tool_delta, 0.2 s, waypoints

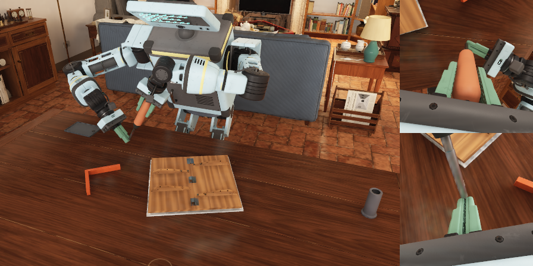R -298 717 1204, 62 70 -36, -50 0 -87, 2. L -209 561 1153, -44 87 24, -83 -49 27, 32. Base. Camera 784, 0 50 87, 100 -1 0

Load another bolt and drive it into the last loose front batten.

R500500500500500500498 L500501499499500500469 B500500500
